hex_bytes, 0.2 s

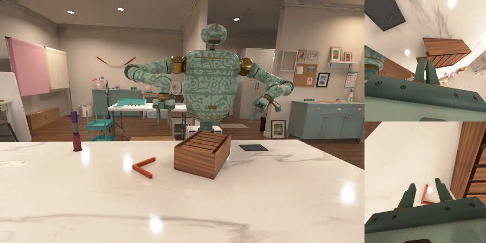R -95 230 975, 0 100 0, 97 0 -24, 48. L 400 212 1025, -60 79 -17, -31 -41 -86, 6. Base. Camera 417, 1 23 97, 100 -2 0

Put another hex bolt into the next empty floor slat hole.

80080080080080080091074C9BF90C80D970A55FF8800800800
